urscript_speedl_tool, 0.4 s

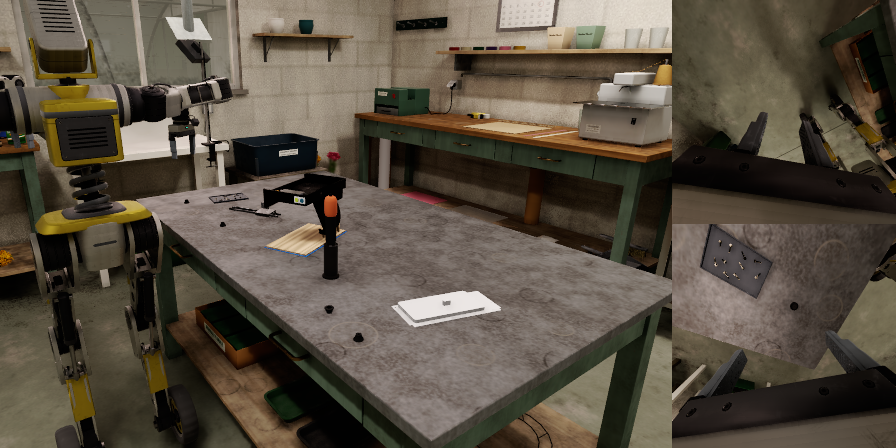R -624 376 2006, 0 100 -1, -34 -1 -94, 110. L -1112 299 1754, 0 100 0, 98 0 -19, 45. Base. Camera 1336, 0 32 95, 100 0 0

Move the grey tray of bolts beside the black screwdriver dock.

speedl(in_tool([0.147, -0.099, 0.089, 0.00, -0.01, -0.88]), a=5) # right
rq_move(0) # right
speedl(in_tool([0.000, 0.000, 0.000, 0.00, 0.00, 0.00]), a=5) # left
rq_move(150) # left
set_base([0.000, 0.000, 0.000])
